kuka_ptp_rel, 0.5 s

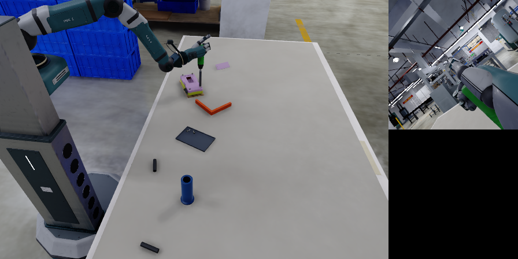R joints 56 73 78 -69 80, 518 -617 1002, 94 -34 1, -33 -92 22, 0, tips 67 94 79, 22 43 77, 5 41 74. Torso joints 710. Base. Camera -753 -730 1551, 74 10 -66, 13 -99 0

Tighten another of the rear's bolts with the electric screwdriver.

PTP_REL {A1 1.58, A2 1.02, A3 0.76, A4 -6.00, A5 7.64}
